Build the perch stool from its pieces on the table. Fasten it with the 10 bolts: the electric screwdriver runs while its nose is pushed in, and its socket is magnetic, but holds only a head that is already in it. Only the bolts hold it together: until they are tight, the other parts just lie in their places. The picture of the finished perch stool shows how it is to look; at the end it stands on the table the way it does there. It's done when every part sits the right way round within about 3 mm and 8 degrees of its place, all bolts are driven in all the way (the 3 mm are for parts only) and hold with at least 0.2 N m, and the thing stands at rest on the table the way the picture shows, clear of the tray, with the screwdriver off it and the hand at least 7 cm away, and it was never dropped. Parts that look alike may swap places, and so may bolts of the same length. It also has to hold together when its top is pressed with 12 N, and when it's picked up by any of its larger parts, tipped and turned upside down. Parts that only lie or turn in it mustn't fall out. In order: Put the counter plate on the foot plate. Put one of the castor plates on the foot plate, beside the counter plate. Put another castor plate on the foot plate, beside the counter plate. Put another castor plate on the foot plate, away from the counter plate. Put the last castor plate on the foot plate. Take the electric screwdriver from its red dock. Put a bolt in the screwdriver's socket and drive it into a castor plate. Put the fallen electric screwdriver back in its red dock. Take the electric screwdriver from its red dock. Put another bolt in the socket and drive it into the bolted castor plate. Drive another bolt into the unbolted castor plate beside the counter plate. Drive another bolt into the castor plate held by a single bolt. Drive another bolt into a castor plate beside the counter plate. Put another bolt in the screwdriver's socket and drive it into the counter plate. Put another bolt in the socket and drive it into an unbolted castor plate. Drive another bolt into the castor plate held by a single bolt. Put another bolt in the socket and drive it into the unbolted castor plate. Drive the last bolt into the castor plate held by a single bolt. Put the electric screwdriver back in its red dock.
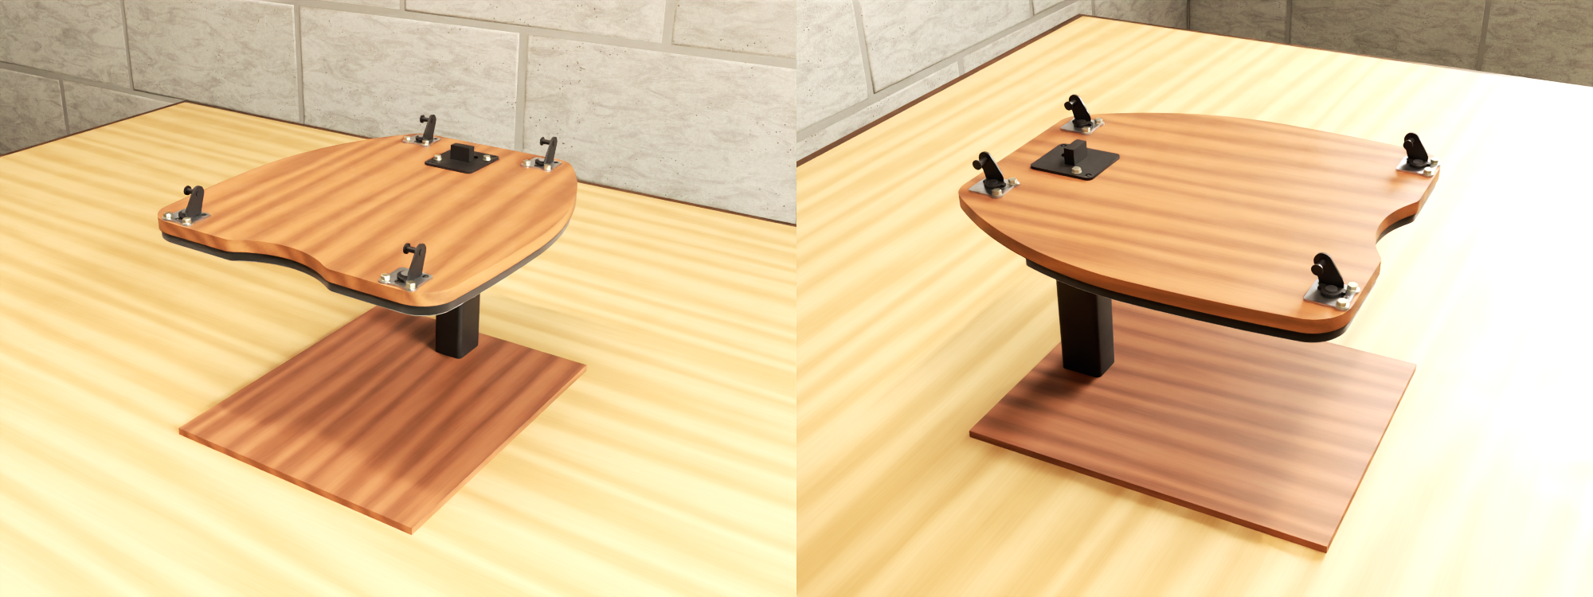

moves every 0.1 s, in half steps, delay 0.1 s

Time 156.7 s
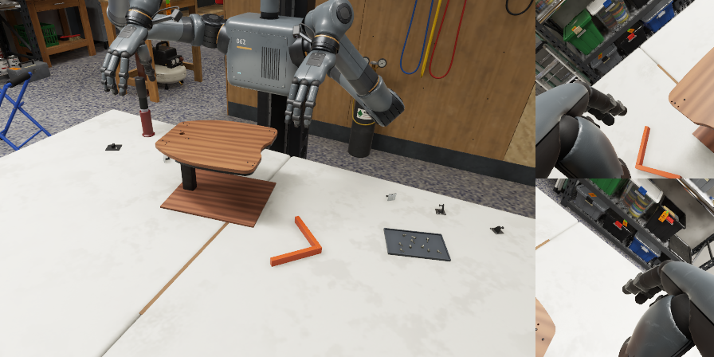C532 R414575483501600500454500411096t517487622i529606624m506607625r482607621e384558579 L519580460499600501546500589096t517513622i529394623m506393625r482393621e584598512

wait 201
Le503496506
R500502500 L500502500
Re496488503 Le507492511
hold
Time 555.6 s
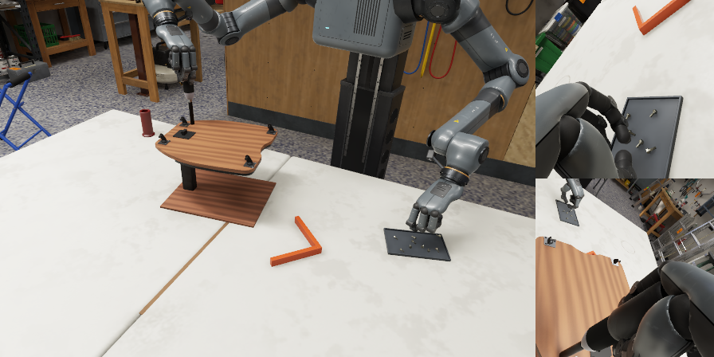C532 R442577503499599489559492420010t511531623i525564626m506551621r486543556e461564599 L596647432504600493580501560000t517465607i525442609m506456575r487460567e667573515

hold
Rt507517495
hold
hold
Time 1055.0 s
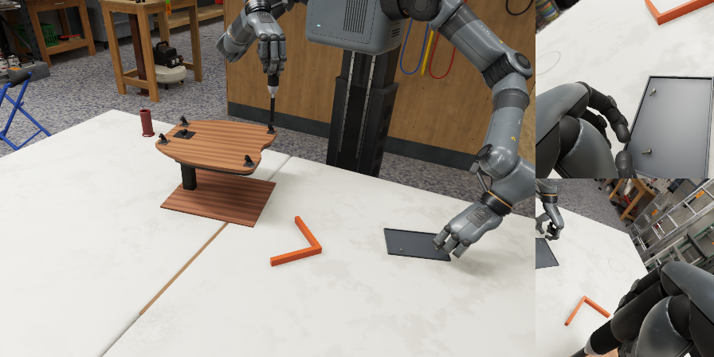C532 R501566489501599490535490407013t506532621i525564624m506558623r486543557e467574584 L607648419496597523583491555000t517466607i525442609m506456575r487459567e656566498

hold
hold
hold
hold
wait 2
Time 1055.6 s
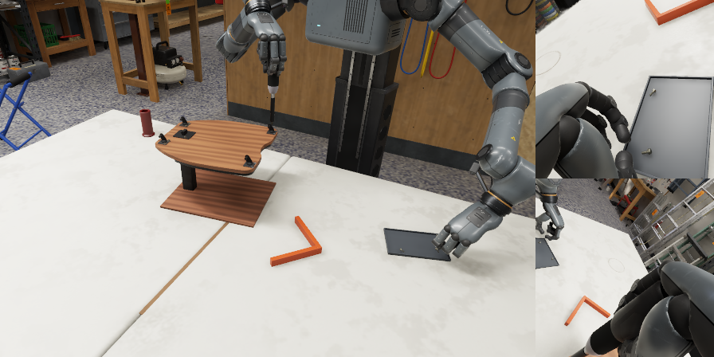C532 R501566489501599490535490407013t506532621i525564624m506558623r486543557e467574584 L607648419496597523583491555000t517466607i525442609m506456575r487459567e656566498

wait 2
R505506507
R512516514
R511520511
R506520503498500502500
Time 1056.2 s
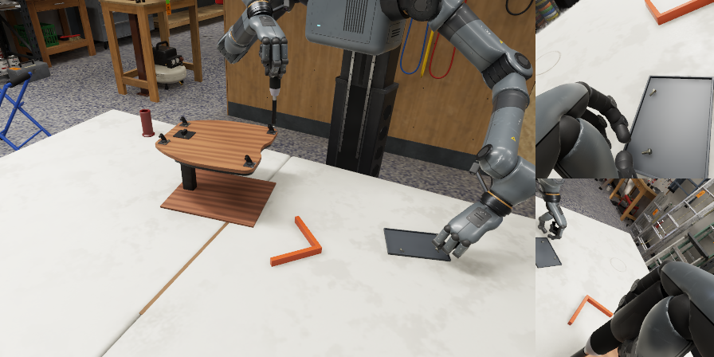C532 R503569490501599490535490407013t506532621i525564624m506558623r486543557e468576587 L607648419496597523583491555000t517466607i525442609m506456575r487459567e656566498

R502518498
R499510496
R499506496
hold
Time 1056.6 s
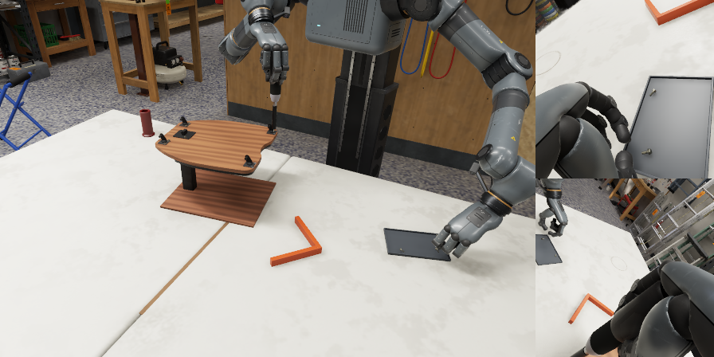C532 R503572490501599489535489407013t506532621i525564624m506558623r486543557e469577588 L607648418496597523583491555000t517466607i525442609m506456575r487459567e656566498

R500500500
hold
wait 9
R502500502
hold
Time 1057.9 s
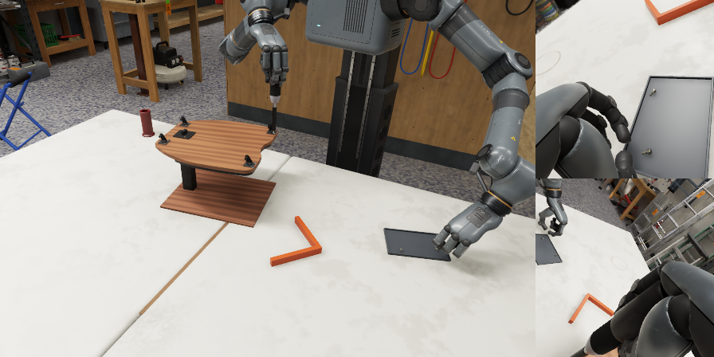C532 R503573489501599489535489407013t506532621i525564624m506558623r486543557e469577588 L607648419496597523583491555000t517466607i525442609m506456575r487459567e656566498

R502502502
R502502500i499481492
R500502500
hold
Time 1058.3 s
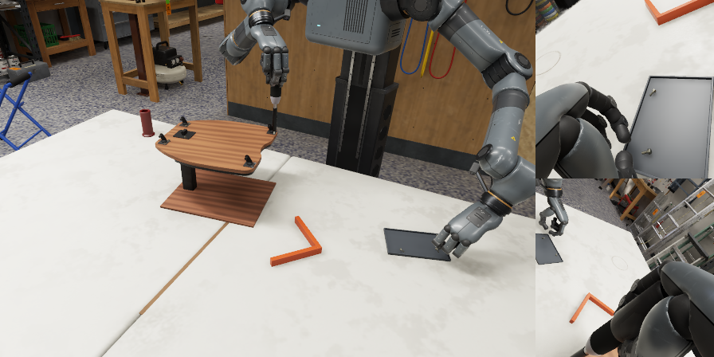C532 R503573490501599489535489407013t506532621i525564624m506558623r486543557e469577589 L607648419496597523583491555000t517466607i525442609m506456575r487459567e656566498

R500500500t512529488
R502502500
hold
R500500500t511530488m500491496
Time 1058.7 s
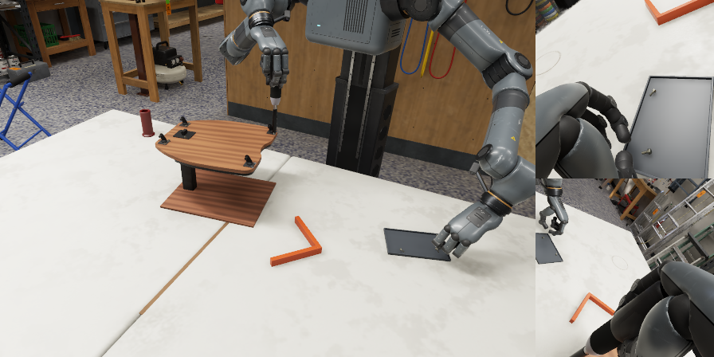C532 R503574490500599489535489407013t507532621i525565624m506558623r486543557e469577589 L607648419496597523583491555000t517466607i525442609m506456575r487459567e656566498

R500500500
R500502500
hold
R500498500
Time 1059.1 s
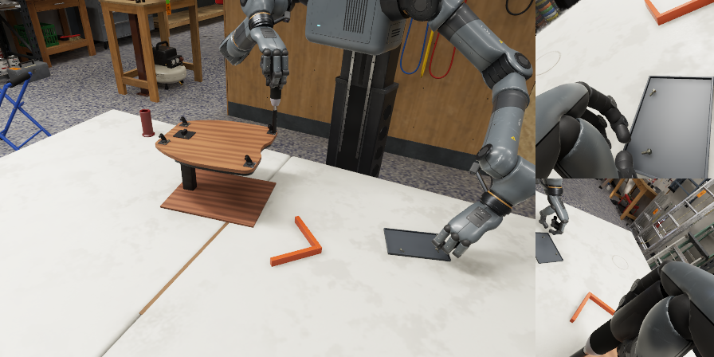C532 R503575489500599489535489407013t507532621i525565624m506558623r486543557e469577589 L607648419496597523583491555000t517466607i525442609m506456575r487459567e656566498

Rt510530488
R500498500
hold
hold
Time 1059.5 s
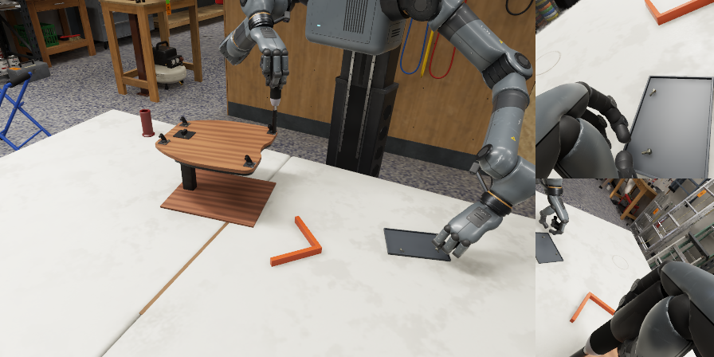C532 R503575489501599489535489407013t506532621i525564624m506558623r486543557e469577589 L607648419496597523583491555000t517466607i525442609m506456575r487459567e656566498

hold
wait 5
R502500500
R502506500
R500512500
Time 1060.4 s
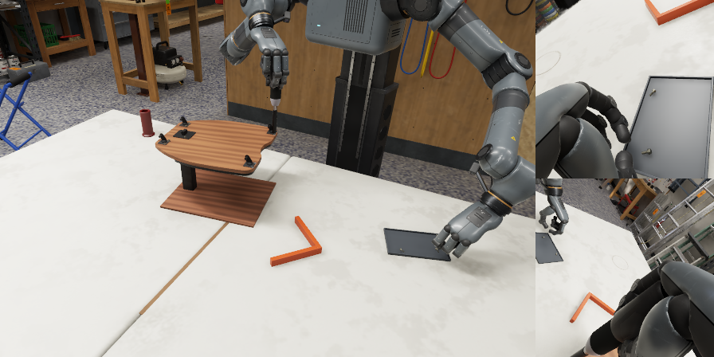C532 R503575489500599489535489407012t506532621i525564623m506558623r486543557e470577589 L607648419496597523583491555000t517466607i525442609m506456575r487459567e656566498

R500518500
R500520500
R498520500
R498524502
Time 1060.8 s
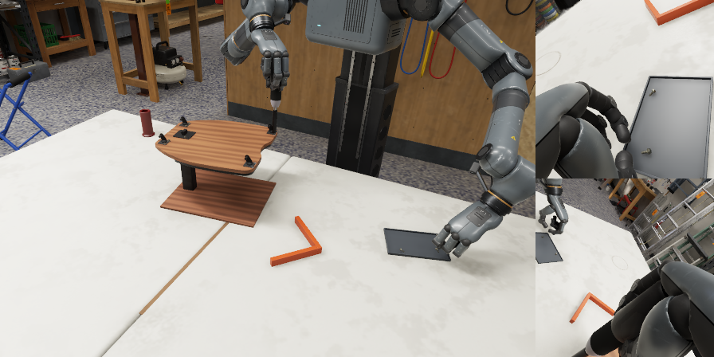C532 R503576489500599488535488407012t505532621i525564623m506558623r486543557e470578590 L607648419495597523583491555000t517466607i525442609m506456575r487459567e656566498

R498526500t512529489
R498528500t515531487i499485495m500489494
R498530500
hold
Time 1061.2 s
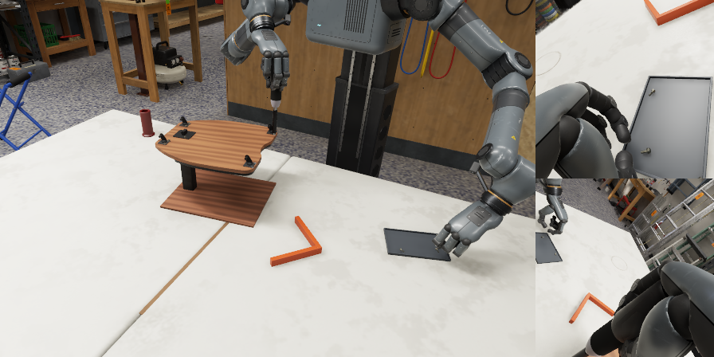C532 R503576490500599487535488407012t506532621i525564623m506558622r486543557e470578590 L607648419495597523583491555000t517466607i525442609m506456575r487459567e656566498

hold
R498530498
R498532498
hold
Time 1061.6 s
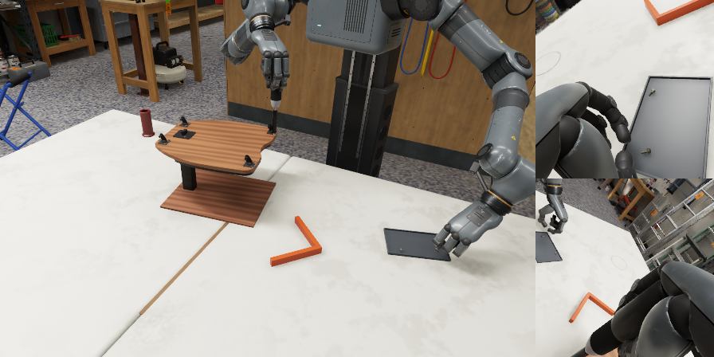C532 R503576489500599487535488407012t506532621i525564623m506558622r486543557e470578590 L607648419495597523583491555000t517466607i525442609m506456575r487459567e656566498

R498530500504500497500
hold
R500530498504500497500
R500530500505500495500
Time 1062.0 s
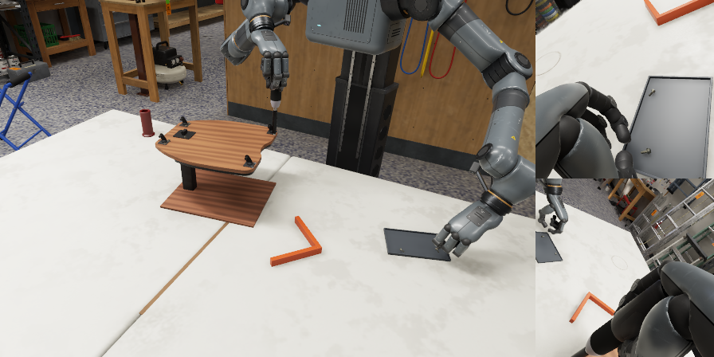C532 R503576489500599488535488407012t506532621i525564624m506558622r486543557e470578590 L607648419495597523583491555000t517466607i525442609m506456575r487459567e656566498

R500532500
hold
R502530500
hold
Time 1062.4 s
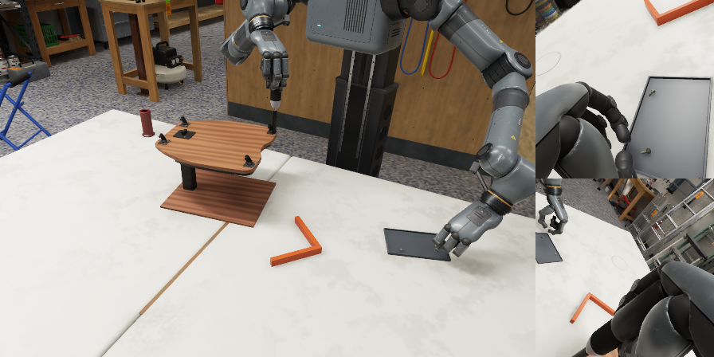C532 R503576490501599488535488407012t506532621i525564624m506558622r486543557e470578590 L607648419495597523583491555000t517466607i525442609m506456575r487459567e656566498

hold
hold
R502532500
hold
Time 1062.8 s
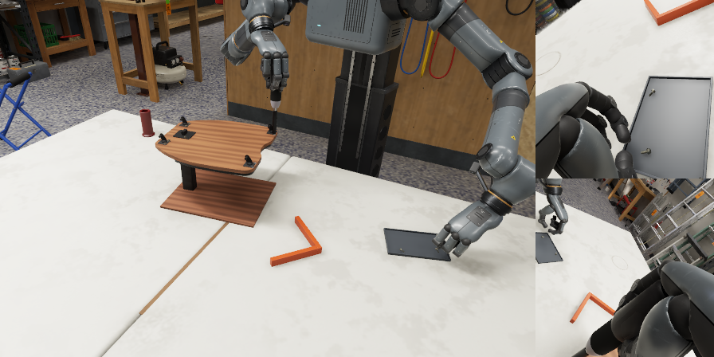C532 R503577490501599488535488407012t506532621i525564624m506558622r486543557e470578591 L607648419495597523583491555000t517466607i525442609m506456575r487459567e656566498

hold
hold
hold
hold
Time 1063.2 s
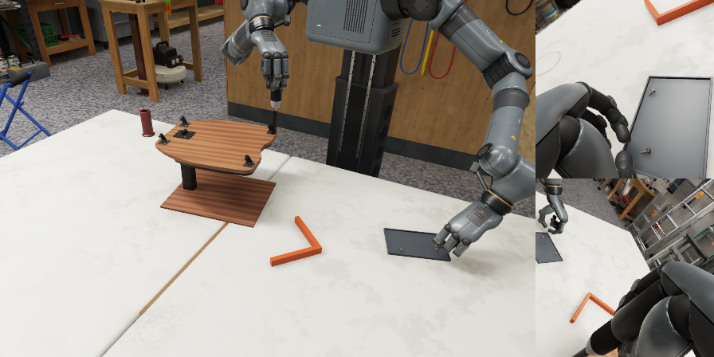C532 R503577490501599488535488407012t506532621i525564624m506558622r486543557e470578591 L607648419495597523583491555000t517466607i525442609m506456575r487459567e656566498

hold
hold
hold
hold
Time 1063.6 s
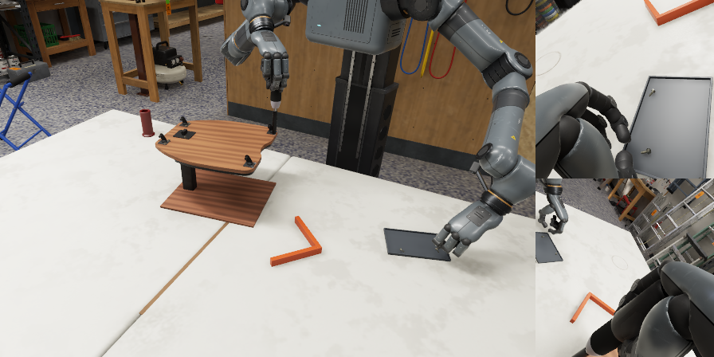C532 R503577490501599488535488407012t506532621i525564624m506558622r486543557e470578591 L607648419495597523583491555000t517466607i525442609m506456575r487459567e656566498

hold
hold
R500532500
hold
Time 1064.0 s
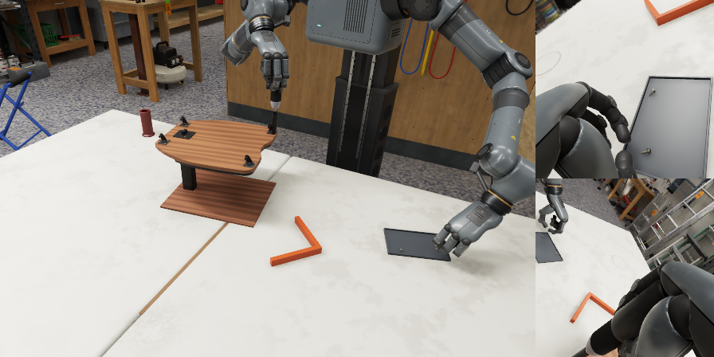C532 R503577489501599487535488407010t504535620i525564623m506558622r486543557e470578591 L607648419495597523583491555000t517466607i525442609m506456575r487459567e656566498

hold
Rt517528488
hold
hold
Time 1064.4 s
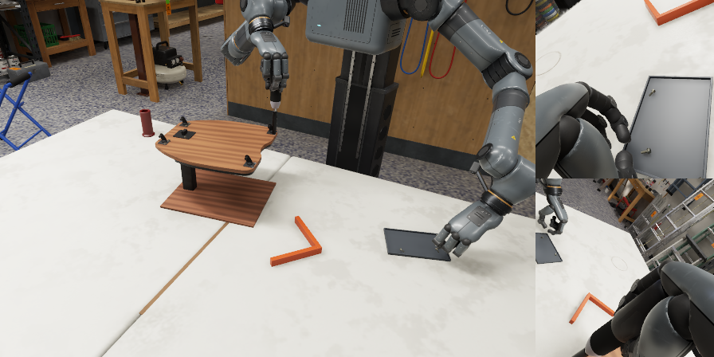C532 R503577489501599487535487407009t504535620i525564624m506558622r486543557e470579591 L607648419495597523583491555000t517466607i525442609m506456575r487459567e656566498

hold
hold
hold
hold
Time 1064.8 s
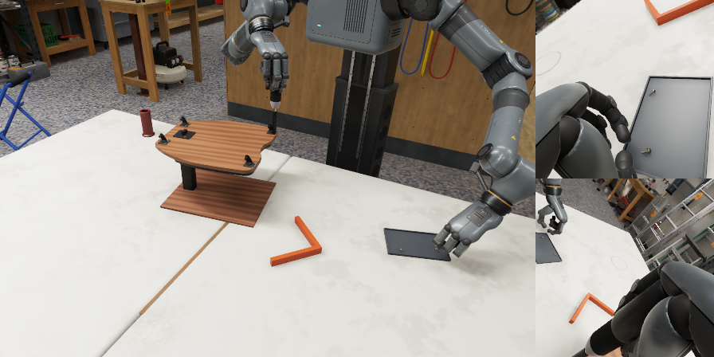C532 R503577489501599487535487407009t504535620i525564624m506557622r486543557e470579591 L607648419495597523583491555000t517466607i525442609m506456575r487459567e656566498

R502534500t512522493i499488497m500492496
Rt504508498i500496499m500497499
R502532502t500499500i500501500m500501500
Rt500499500i500501500m500501500
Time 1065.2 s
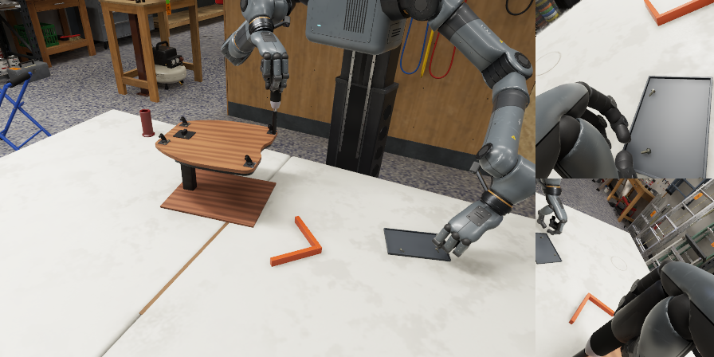C532 R503577489501599487535487407011t503534620i525564624m506558623r486543557e470579591 L607648419495597523583491555000t517466607i525442609m506456575r487459567e656566498

Rt501498500i500502500m500502500
Rt501498500i500502500m500502500
Rt502497500i500504500m500504500
Rt502497500
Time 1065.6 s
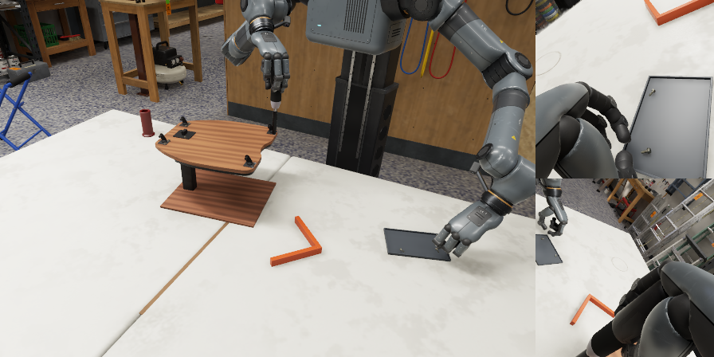C532 R504577489502599487535487407017t502531620i525567624m506561623r486543557e470579591 L607648419495597523583491555000t517466607i525442609m506456575r487459567e656566498

Ri500503500m500502500
R496532501506500497500t502499500
R498532502509500495500t502500500
R498532502509498495500t512498503i500502501m500503502r500498510
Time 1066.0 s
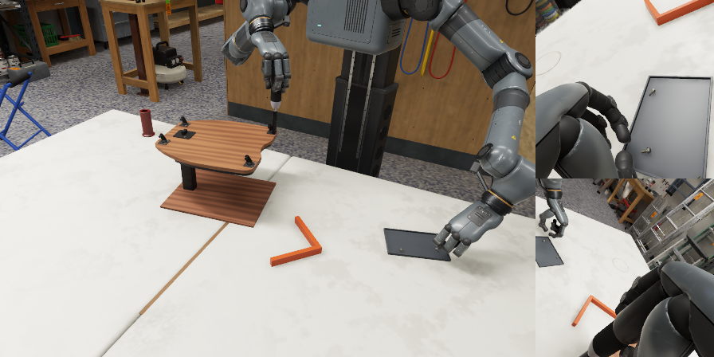C532 R504577490504599488535487407022t503528620i526570624m506563623r486543557e471579591 L607648419495597523583491555000t517466607i525442609m506456575r487459567e656566498

R498532500507498495500t514505502i500499500m500500501r500498509
R498532500506500497500t513513499i500494499m500496499r500499505
Rt509525494i499489497m500491496r500500497
Rt509536487i499485496m500487494r500500497
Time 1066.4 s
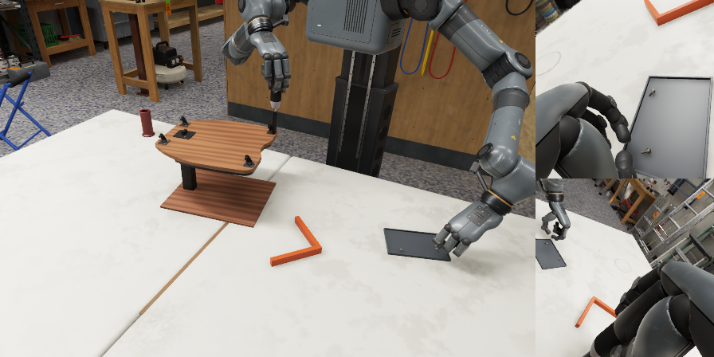C532 R504577490505599489535488407022t511526623i525566623m506563623r487541563e471579591 L607648419495597523583491555000t517466607i525442609m506456575r487459567e656566498

Rt509537486i499488497m500486494r500500497
Rt510538485i499487497m500485494r500500497
hold
Rt510538484i499488496m500485493r500501497
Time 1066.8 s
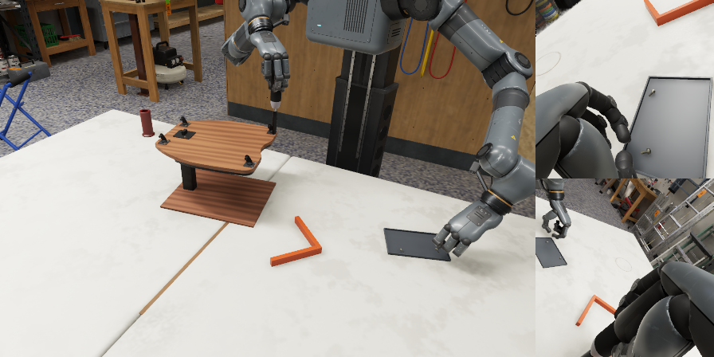C532 R504577490505599490535489407020t510527623i525564623m506562623r487541559e470579590 L607648419495597523583491555000t517466607i525442609m506456575r487459567e656566498

hold
Rr500501498
Rr500501499
Ri499488496r500501499e475480521
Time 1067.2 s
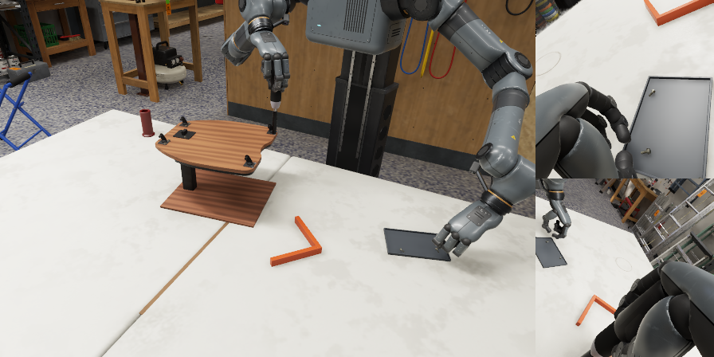C532 R504577490505599490535489407019t510527623i525564623m506562623r487542557e470579590 L607648419495597523583491555000t517466607i525442609m506456575r487459567e656566498

hold
R498532500
hold
hold
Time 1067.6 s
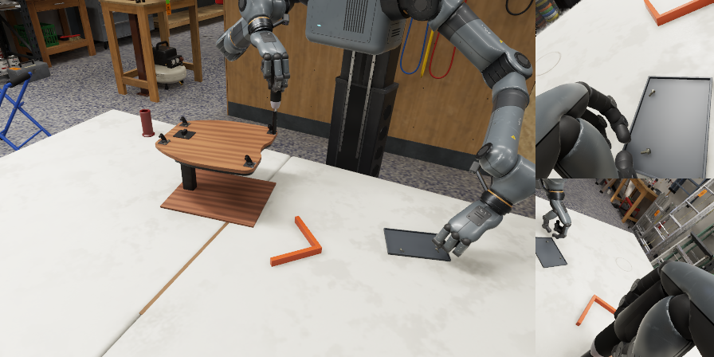C532 R504577490505599490535489407019t510527623i525564623m506562623r486543557e466575592 L607648419495597523583491555000t517466607i525442609m506456575r487459567e656566498

hold
hold
hold
hold
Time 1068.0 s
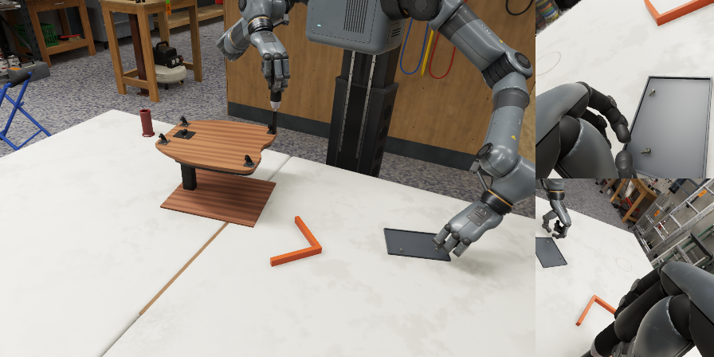C532 R504577490505599490535489407019t510527623i525564623m506562623r486543557e466575592 L607648419495597523583491555000t517466607i525442609m506456575r487459567e656566498

hold
hold
hold
R500526500 L496506500
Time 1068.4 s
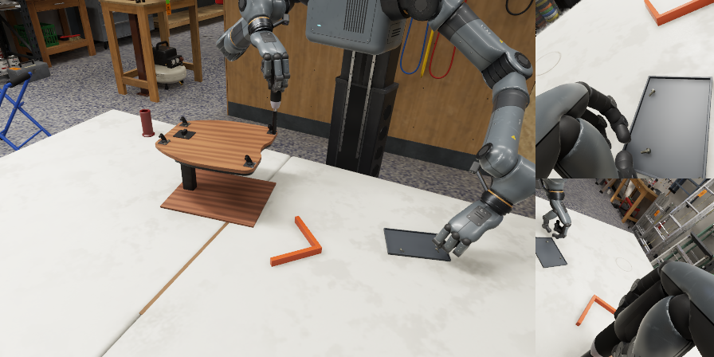C532 R504577490505599490535489407019t510527623i525564623m506562623r486543557e466575592 L607648419495597523583491555000t517466607i525442609m506456575r487459567e656566498

R500514500 L493514505500496500500
R500500500 L491522511500494500500
R500484500 L492526515500494500500
R502470500 L495522511500494500500
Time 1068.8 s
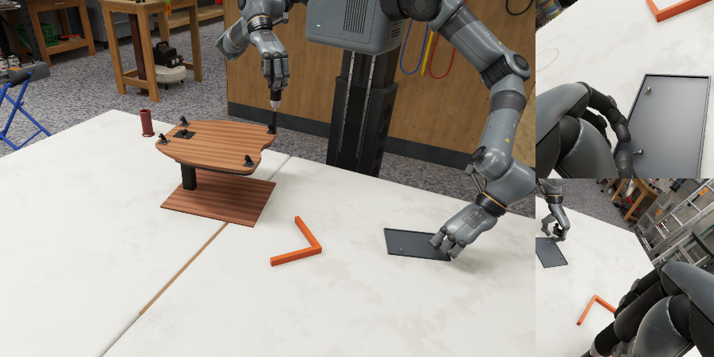C532 R504576490505599492535490407019t511528623i525565624m506562624r486543557e466574591 L605652421495597523581491558000t517466607i525442609m506456575r487459567e656568500

R506454503i499487495 L499518508500494500500
R504452502500502498500i499486495 L501514504
R504458497500506498500 L502508502500498500500
R510466485500516500500
